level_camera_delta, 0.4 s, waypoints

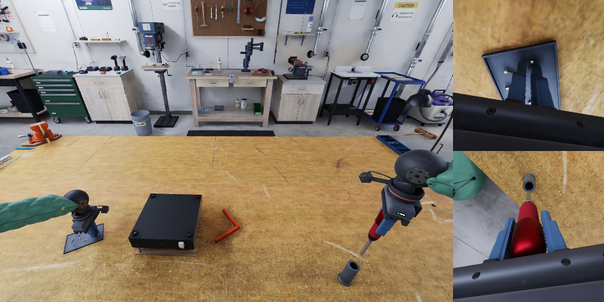R 448 488 361, -1 100 0, 51 1 86, 35. L -600 794 546, 0 100 0, 4 0 -100, 9. Camera 1573, 0 54 84, 100 0 0

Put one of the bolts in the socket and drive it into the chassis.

R500499500500500500490 L500506500500500500501
